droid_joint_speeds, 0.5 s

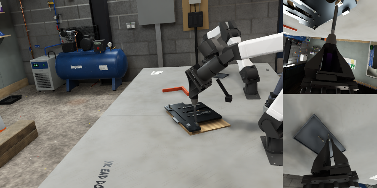R joints -61 41 71 67 90 -3, 255 -650 19, 0 0 -100, 84 54 0, 10. L joints 27 -27 131 24 90 0, 345 152 156, 70 -37 -61, 46 89 0, 30. Camera 276 1222 540, 25 -91 -32, -97 -23 -10

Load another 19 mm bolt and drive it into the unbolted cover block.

[0.00, 0.00, 0.00, 0.00, -0.01, 0.00, 1.00, 0.00, 0.00, 0.00, 0.00, 0.00, 0.00, 0.74]
